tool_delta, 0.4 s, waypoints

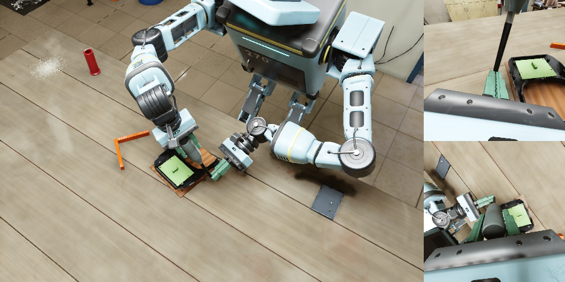R -68 833 593, 37 93 -2, -83 32 -46, 37. L 2 987 595, -70 43 -56, -52 23 82, 2. Base. Camera 1062, -1 80 60, 100 1 0

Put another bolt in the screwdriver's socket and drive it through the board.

R500500508501500500463 L504500500500502500502 B500500500
